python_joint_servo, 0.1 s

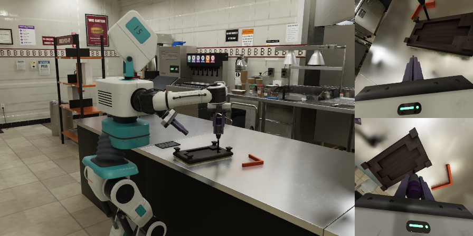R joints 98 40 -95 87 -84 91 2, 518 -222 164, 1 0 -100, 71 -71 0, 33. L joints 67 47 -87 126 -147 51 19, 485 35 110, 57 -51 -64, -82 -40 -41, 2. Torso joints 317. Base. Camera -668 -1424 588, 58 79 -20, 80 -60 0
right.servo_j([1.716, 0.703, -1.655, 1.522, -1.465, 1.585, 0.031])
right.gripper.move(0.033)
left.servo_j([1.175, 0.825, -1.519, 2.191, -2.563, 0.883, 0.324])
left.gripper.move(0.002)
torso.move(0.317)
base.move(0.000, 0.000, 0.000)

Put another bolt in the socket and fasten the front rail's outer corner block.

right.servo_j([1.707, 0.704, -1.657, 1.520, -1.466, 1.576, 0.027])
right.gripper.move(0.000)
left.servo_j([1.176, 0.824, -1.519, 2.189, -2.561, 0.883, 0.323])
left.gripper.move(0.000)
